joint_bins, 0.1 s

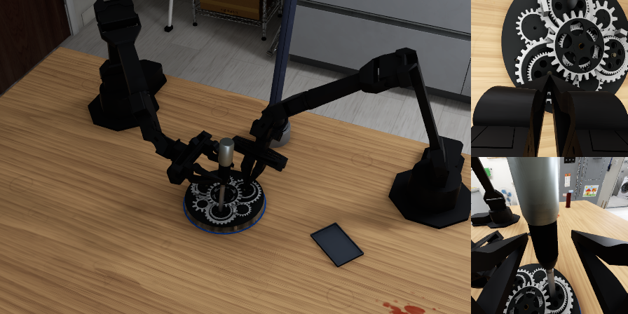R joints 46 19 109 116 45 46, 347 10 169, 7 98 -19, 100 -7 1, 56. L joints 75 22 99 -26 47 -90, 244 27 43, 37 -16 -92, -4 -99 15, 0. Camera 1323 502 1231, -66 -31 -68, -41 91 -1

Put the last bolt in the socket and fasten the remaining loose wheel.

128 128 128 128 128 128 217 128 128 128 128 128 128 0
